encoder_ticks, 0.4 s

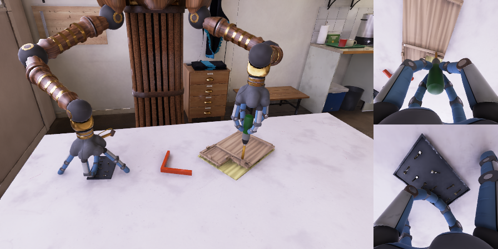R joints 54 73 -106 90 72 -74 49, 689 -334 3, 0 0 -100, 99 -14 0, 0, tips 0 -7 162, 133 0 168, 0 8 163, -135 0 167. L joints 48 71 -79 91 71 -99 -49, 743 292 189, 0 -2 -100, -3 100 -2, 29, tips 0 25 178, 25 1 178, 1 -24 178, -24 0 178. Torso joints 336. Base. Camera 1467 -108 629, -86 18 -48, 19 98 1
2666,2879,837,3073,2870,1206,2605,0,0,-7,162,133,0,168,0,8,163,-135,0,167,2590,2854,1145,3079,2860,920,1493,29,0,25,178,25,1,178,1,-24,178,-24,0,178,336,0,0,2048

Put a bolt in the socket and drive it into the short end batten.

2666,2879,838,3072,2871,1206,2604,0,0,-5,160,128,0,172,0,3,159,-130,0,170,2589,2851,1143,3076,2858,923,1493,15,4,-2,162,-15,1,151,1,15,150,9,0,156,336,0,0,2048
